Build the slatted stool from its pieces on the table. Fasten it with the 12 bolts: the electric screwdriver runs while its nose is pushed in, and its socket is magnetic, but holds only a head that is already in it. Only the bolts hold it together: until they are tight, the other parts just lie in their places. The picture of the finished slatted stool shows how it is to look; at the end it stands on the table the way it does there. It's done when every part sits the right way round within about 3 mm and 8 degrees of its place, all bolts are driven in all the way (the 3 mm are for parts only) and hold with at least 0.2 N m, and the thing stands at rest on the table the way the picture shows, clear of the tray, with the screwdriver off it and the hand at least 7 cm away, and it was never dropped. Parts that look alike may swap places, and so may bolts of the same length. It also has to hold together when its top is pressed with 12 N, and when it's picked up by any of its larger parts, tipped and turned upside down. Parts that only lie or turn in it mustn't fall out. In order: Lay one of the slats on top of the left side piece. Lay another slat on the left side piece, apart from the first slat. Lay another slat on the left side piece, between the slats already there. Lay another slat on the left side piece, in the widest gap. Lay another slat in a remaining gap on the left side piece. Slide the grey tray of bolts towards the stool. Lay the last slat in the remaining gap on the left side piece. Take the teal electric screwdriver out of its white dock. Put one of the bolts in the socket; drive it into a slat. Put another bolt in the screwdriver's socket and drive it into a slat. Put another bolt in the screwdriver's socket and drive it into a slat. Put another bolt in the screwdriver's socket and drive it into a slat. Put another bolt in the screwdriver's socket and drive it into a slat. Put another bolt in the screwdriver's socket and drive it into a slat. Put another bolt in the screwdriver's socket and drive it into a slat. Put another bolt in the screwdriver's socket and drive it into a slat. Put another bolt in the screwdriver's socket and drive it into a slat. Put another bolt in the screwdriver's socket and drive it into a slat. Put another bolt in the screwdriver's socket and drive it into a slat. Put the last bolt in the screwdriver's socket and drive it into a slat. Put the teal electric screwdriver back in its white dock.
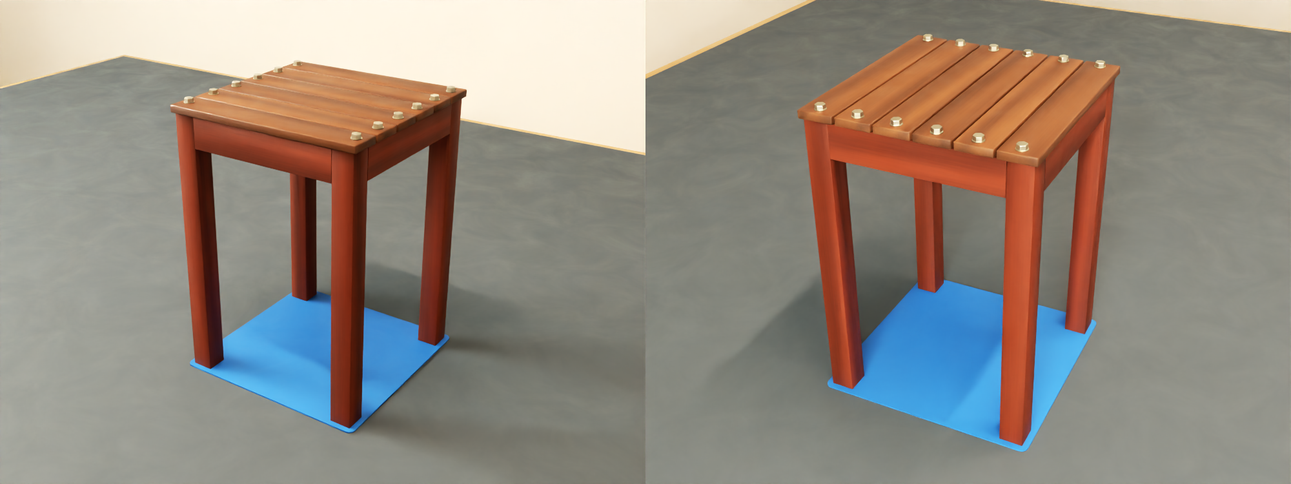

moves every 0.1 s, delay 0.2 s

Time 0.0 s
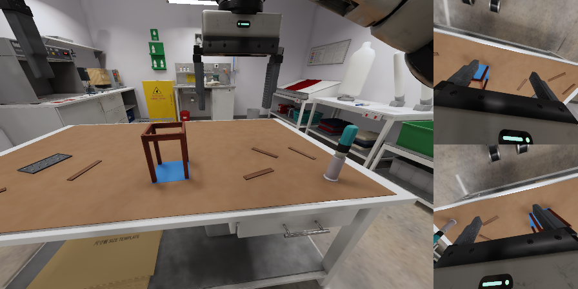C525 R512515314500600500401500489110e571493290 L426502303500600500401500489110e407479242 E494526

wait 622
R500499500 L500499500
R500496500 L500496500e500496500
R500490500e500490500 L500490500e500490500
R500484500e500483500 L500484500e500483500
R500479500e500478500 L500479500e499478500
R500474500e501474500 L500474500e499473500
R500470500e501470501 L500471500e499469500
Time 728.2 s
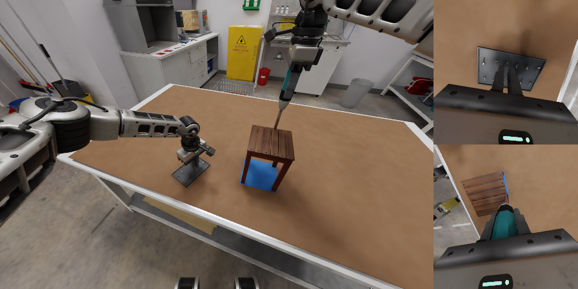C544 R553549357501600499528501596034e588508297 L476627347500600500434500425009e427539305 E500544

hold
hold
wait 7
L500504501
L500511501500501500500
L500514500500502500500
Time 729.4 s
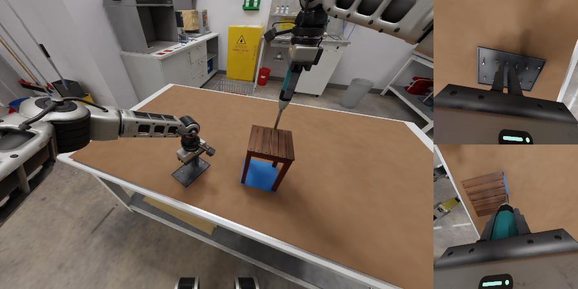C544 R553549357501600499528501596034e588508297 L476628347500600500434500425009e428540305 E500544

L500509500
L500503500
hold
hold
hold
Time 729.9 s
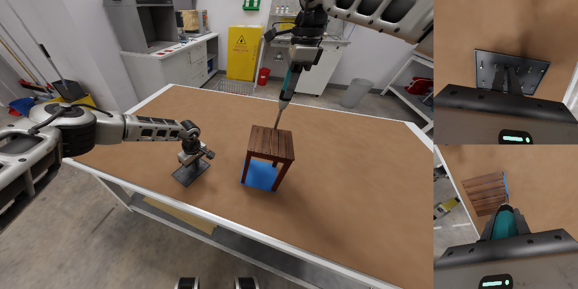C544 R553549357501600499528501596034e588508297 L476631347500600500432500426009e429542305 E500544

hold
hold
hold
hold
hold
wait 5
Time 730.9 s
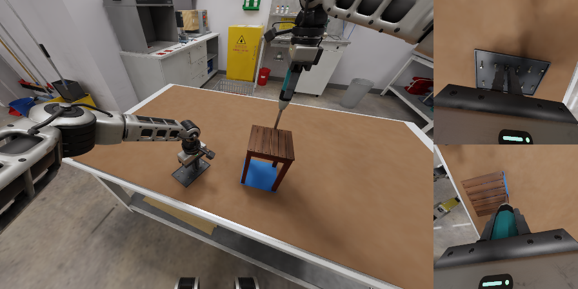C544 R553549357501600499528501596034e588508297 L476631347500600500432500426009e429542305 E500544

hold
hold
hold
hold
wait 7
L500501500500500500491
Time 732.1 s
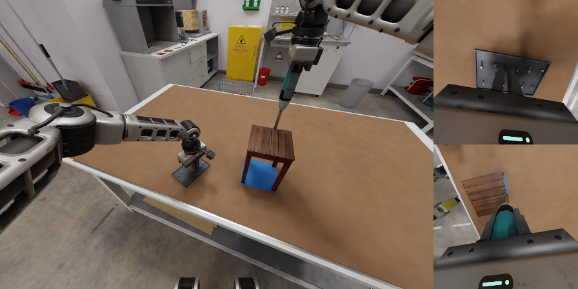C544 R553549357501600499528501596034e588508297 L476631347500600500432500426009e428542305 E500544

R500504501
R500505501
R500505500
R500505500
hold
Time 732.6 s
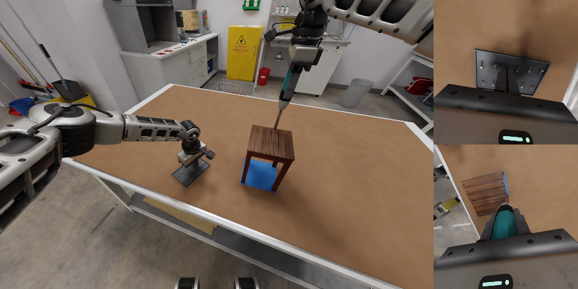C544 R553549357501600499528501596034e588508297 L476631347500600500432500426002e428542305 E500544

hold
hold
R500505500 L500500500
L500499500
R500505501 L500496501
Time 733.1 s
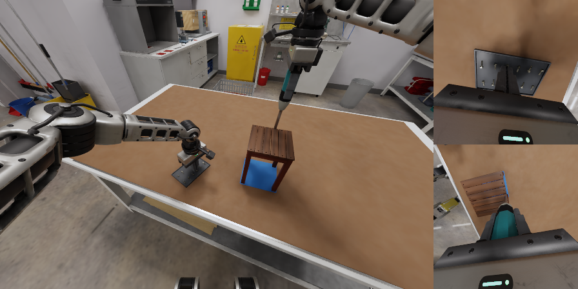C544 R553549357501600499528500596034e588509297 L476631347500600500432500426002e428542305 E500544

L501493501
L502491500
L503488499499500498500
L505485499497499496500
L508483498496498493500
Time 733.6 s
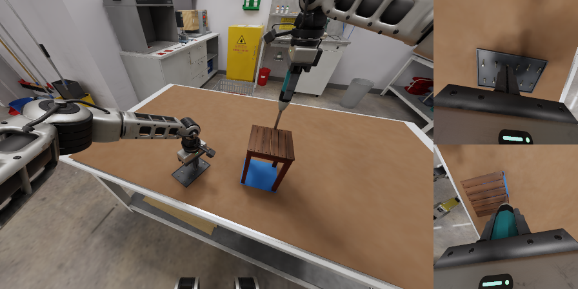C544 R553550357501600499528501596034e588509297 L477627347501600500433500426002e427540305 E500544

L512482497494497490500
L517481496492496487500
L520480496491495485500
L521480496491495484500
L521479496491495484500
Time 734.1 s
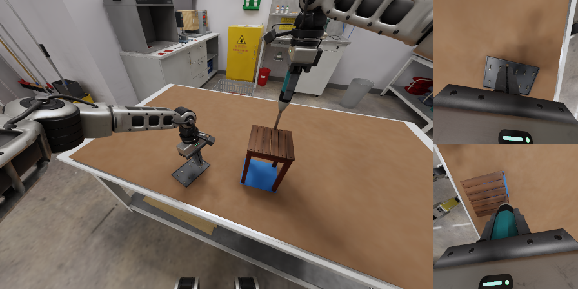C544 R553550357501600499528501596034e588509297 L484617345521597489438504422002e424539304 E500544

L522478496490495484500
L522477496490495483500
L521477497491495483500
L521477496491495484500
L521476496490495484500
